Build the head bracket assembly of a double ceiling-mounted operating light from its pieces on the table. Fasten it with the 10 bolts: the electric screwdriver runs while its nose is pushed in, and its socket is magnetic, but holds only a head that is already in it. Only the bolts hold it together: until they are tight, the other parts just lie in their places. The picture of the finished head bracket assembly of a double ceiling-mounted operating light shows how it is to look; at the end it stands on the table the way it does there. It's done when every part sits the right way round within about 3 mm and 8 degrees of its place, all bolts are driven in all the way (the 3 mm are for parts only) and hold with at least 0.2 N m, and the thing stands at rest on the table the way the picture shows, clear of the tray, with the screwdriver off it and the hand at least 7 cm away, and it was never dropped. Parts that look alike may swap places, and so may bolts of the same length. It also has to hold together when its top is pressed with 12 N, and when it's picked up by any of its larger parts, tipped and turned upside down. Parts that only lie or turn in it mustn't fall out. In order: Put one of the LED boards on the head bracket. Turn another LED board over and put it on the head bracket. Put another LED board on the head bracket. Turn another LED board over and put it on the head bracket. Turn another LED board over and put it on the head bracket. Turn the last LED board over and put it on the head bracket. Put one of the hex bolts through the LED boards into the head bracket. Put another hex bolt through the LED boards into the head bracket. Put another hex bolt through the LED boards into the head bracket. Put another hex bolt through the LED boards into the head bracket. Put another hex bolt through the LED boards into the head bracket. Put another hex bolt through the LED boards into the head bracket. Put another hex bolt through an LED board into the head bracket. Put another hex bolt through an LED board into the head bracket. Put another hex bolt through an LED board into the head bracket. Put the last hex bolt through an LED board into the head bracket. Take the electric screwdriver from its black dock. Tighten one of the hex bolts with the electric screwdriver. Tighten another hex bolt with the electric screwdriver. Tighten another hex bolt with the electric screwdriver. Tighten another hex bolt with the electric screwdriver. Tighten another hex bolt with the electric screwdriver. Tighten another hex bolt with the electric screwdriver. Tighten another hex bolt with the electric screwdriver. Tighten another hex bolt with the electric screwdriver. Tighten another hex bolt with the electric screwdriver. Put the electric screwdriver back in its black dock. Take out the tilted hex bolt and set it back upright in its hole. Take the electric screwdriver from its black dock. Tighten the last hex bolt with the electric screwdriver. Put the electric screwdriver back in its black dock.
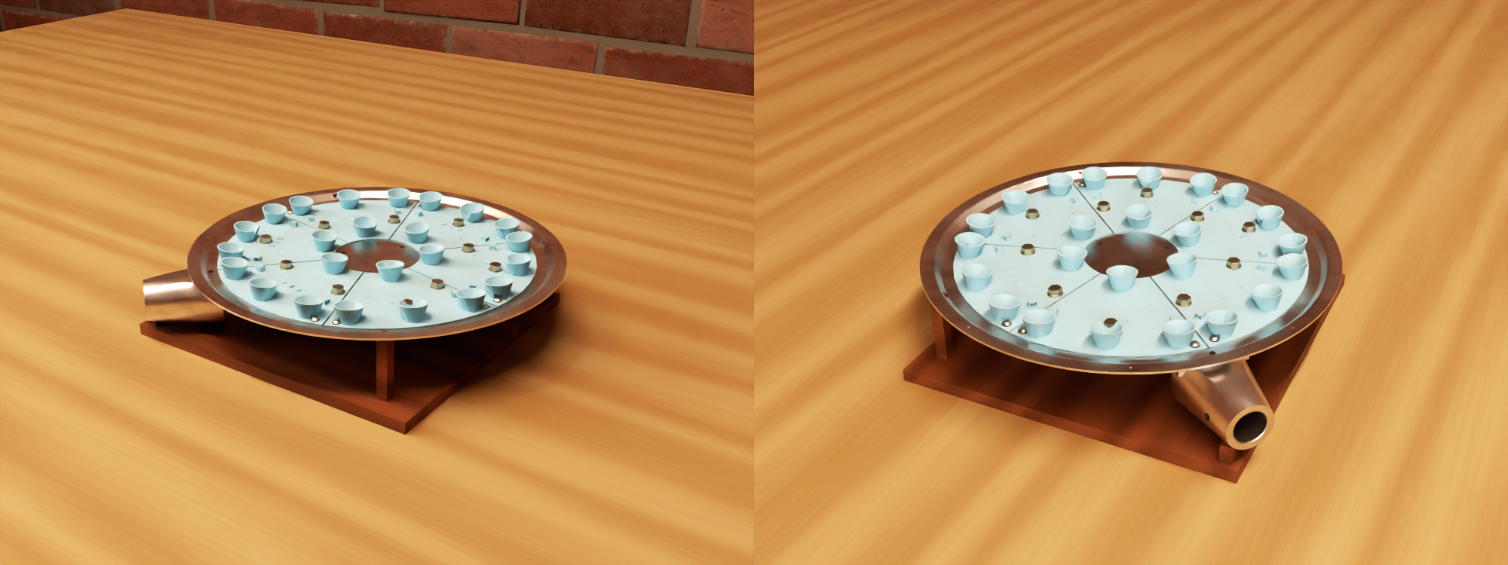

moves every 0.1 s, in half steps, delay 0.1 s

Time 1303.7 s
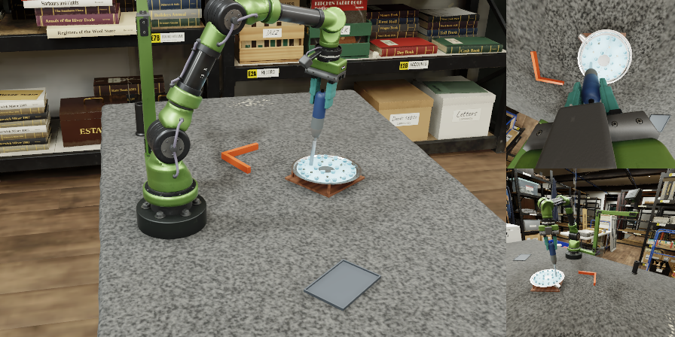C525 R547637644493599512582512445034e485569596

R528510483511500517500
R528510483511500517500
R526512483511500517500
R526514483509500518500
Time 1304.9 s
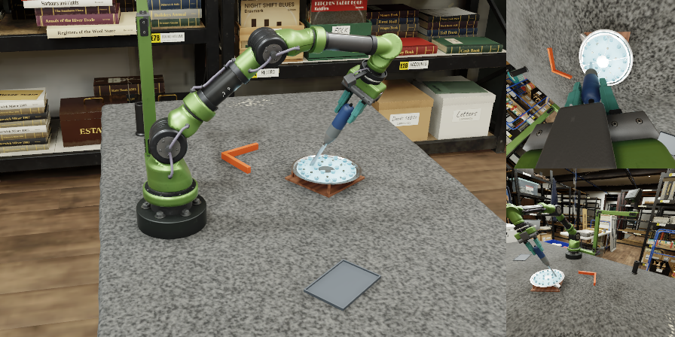C525 R560641635464589530573546450034e508585592

R510464526490492480500
R511468534485490474500
R510474537484490470500
R508478536484492470500
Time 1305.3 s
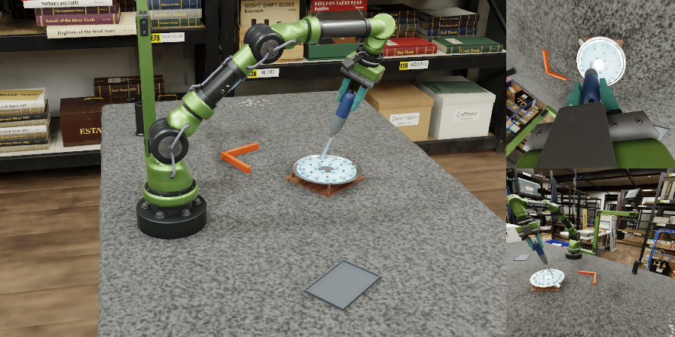C525 R563634640476595520581531451034e505583597

R507486534484492472500
R505494530487492473500
R504506520490492480500
R501510513495494487500
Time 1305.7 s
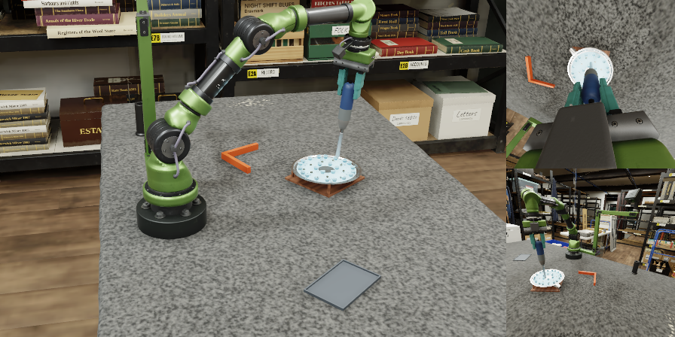C525 R564631647497600508589507454034e499580603

R500506506498498494500
R499500503499500498500
hold
hold
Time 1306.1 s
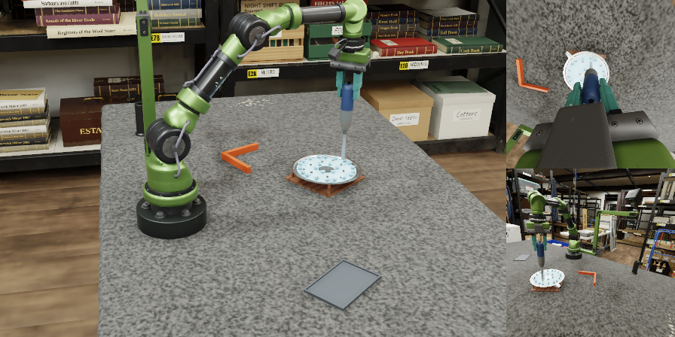C525 R564633649503600505590500456034e497579604

hold
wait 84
R499500496
R494504490
R492506484499500498500
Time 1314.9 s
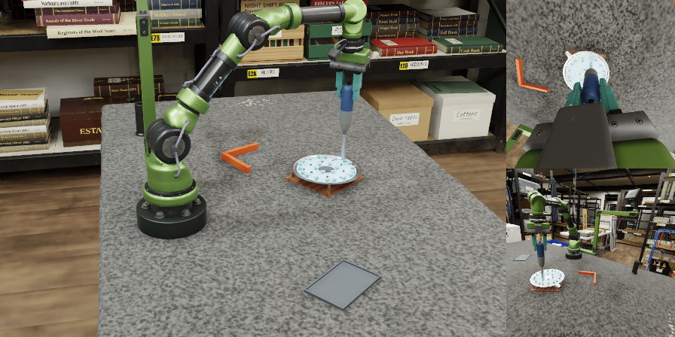C525 R564633649503600505590500456034e497578604

R492504486
hold
R499500498
hold
